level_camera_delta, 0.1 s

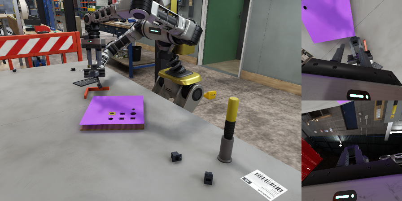R -296 336 1131, 13 -18 -97, 99 0 14, 19. L -283 278 1139, -1 99 -11, -93 3 36, 44. Base. Camera 485, 0 39 92, 100 0 0

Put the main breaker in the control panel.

R500500500500500500491 L492502496494460503500 B500500500
